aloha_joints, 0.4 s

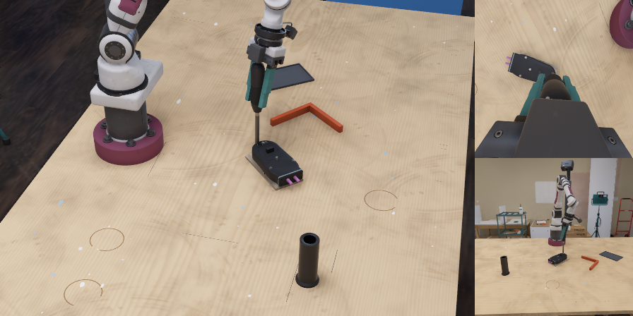R joints -13 19 112 -32 71 122, 317 27 170, -13 -22 -97, -86 52 0, 32. Camera 686 -1460 1160, -21 77 -60, 96 26 -1
[-0.228, 0.330, 1.947, -0.559, 1.241, 2.126, 0.40]

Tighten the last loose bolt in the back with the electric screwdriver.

[-0.229, 0.341, 1.956, -0.554, 1.217, 2.141, 0.01]
